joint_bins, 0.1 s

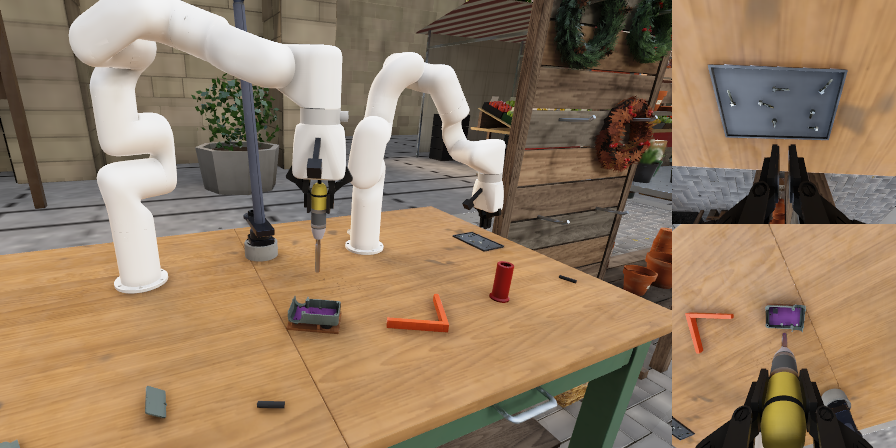R joints 30 2 19 106 0 72 76, 382 38 277, -1 0 -100, -45 -89 0, 31. L joints -51 8 -27 139 4 28 -167, 145 765 72, -1 10 -99, -100 -7 0, 9. Camera 1054 -230 480, -86 39 -33, 41 91 3

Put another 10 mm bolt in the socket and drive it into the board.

128 128 128 128 128 128 128 0 129 129 129 126 128 129 130 27
